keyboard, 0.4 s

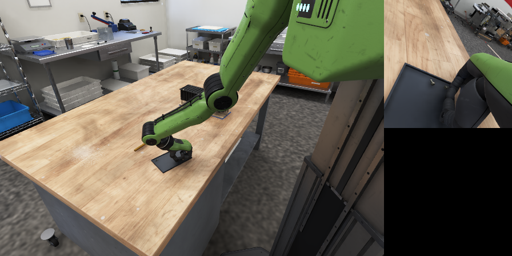R -39 603 690, 9 100 5, 90 -10 43, 0, tips 18 39 106, 19 51 108, 7 44 67, -10 41 59. Base. Camera 606, 0 54 84, 100 0 0

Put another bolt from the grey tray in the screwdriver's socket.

> d3 r15 s6 q2 middle 0 1 -1 ring 0 2 -1
